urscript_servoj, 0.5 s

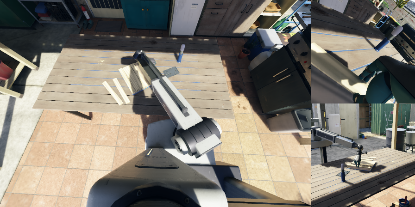R joints -28 76 237 -38 -78 97, 729 243 53, 0 0 -100, 51 -86 0, 31, tips 15 21 122, 24 65 123, 7 69 122, -8 29 64, -16 31 56. Torso joints 690. Base. Camera 10 174 884, 36 1 -93, 3 -100 0
servoj([-0.4939, 1.3222, 0.237, -0.6603, -1.3548, 1.6923])
rq_move(170)
set_thumb([0.015, 0.021, 0.122])
set_index([0.024, 0.065, 0.123])
set_middle([0.007, 0.069, 0.122])
set_ring([-0.008, 0.029, 0.064])
set_little([-0.016, 0.031, 0.056])
set_torso([0.690])
set_base([0.000, 0.000, 0.0000])

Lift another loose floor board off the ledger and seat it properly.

servoj([-0.4240, 1.3206, 0.241, -0.6689, -1.2863, 1.6111])
rq_move(211)
set_thumb([0.017, 0.035, 0.119])
set_index([0.023, 0.057, 0.121])
set_middle([0.006, 0.064, 0.121])
set_ring([-0.008, 0.029, 0.062])
set_little([-0.016, 0.031, 0.057])
set_base([0.000, 0.000, 0.0001])
